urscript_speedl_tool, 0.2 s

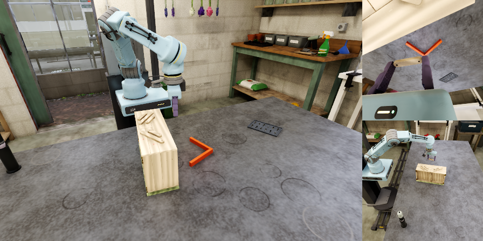R -32 298 669, 0 100 0, -10 0 100, 60. Base. Camera 521, -1 48 88, 100 2 0

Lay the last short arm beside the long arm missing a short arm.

speedl(in_tool([0.100, -0.114, -0.006, 0.00, 0.00, -0.68]), a=5)
rq_move(49)
set_base([0.000, 0.000, 0.00])
